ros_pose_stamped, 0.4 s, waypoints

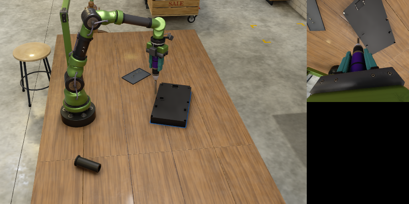R 390 65 988, -4 -3 -100, 75 -67 -1, 38. Camera 143 -1389 1902, 13 78 -61, 99 -14 3
pose: {position: {x: 0.3902, y: 0.0651, z: 0.9876}, orientation: {x: 0.913, y: 0.408, z: -0.024, w: 0.007}}
gripper: {position: 0.0377}

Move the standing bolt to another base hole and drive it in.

pose: {position: {x: 0.3885, y: 0.0673, z: 0.9896}, orientation: {x: 0.923, y: 0.384, z: -0.025, w: 0.005}}
gripper: {position: 0.0292}
